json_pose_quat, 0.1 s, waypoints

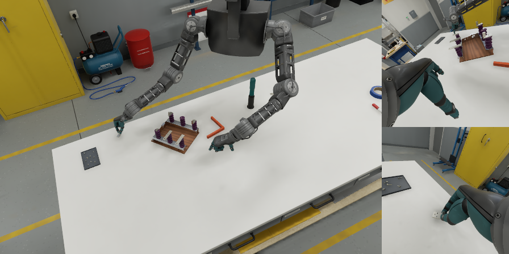R 535 -632 37, 30 -8 -95, -27 -96 -1, 0, tips 15 40 123, 17 54 125, 6 45 62, -10 43 56. L 615 52 159, -7 -6 -100, -25 97 -4, 71, tips 15 12 123, 16 -104 124, 6 -43 74, -10 -40 66. Base. Camera 1564 295 1340, -64 -27 -71, -31 95 -8
{"right": {"position": [0.535, -0.632, 0.037], "rotation": [0.018, 0.978, -0.136, 0.155], "gripper": 0.000, "thumb": [0.015, 0.040, 0.123], "index": [0.017, 0.054, 0.125], "middle": [0.006, 0.045, 0.062], "ring": [-0.010, 0.043, 0.056]}, "left": {"position": [0.615, 0.052, 0.159], "rotation": [0.041, 0.126, -0.991, 0.025], "gripper": 0.071, "thumb": [0.015, 0.012, 0.123], "index": [0.016, -0.104, 0.124], "middle": [0.006, -0.043, 0.074], "ring": [-0.010, -0.040, 0.066]}, "base": [0.000, 0.000, 0.000]}

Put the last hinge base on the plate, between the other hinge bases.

{"right": {"position": [0.535, -0.633, 0.059], "rotation": [0.023, 0.978, -0.136, 0.155], "thumb": [0.018, 0.048, 0.121], "index": [0.017, 0.045, 0.122], "middle": [0.006, 0.045, 0.063]}, "left": {"position": [0.616, 0.052, 0.159], "rotation": [0.041, 0.126, -0.991, 0.024], "gripper": 0.070, "index": [0.016, -0.106, 0.123], "middle": [0.006, -0.043, 0.075]}}
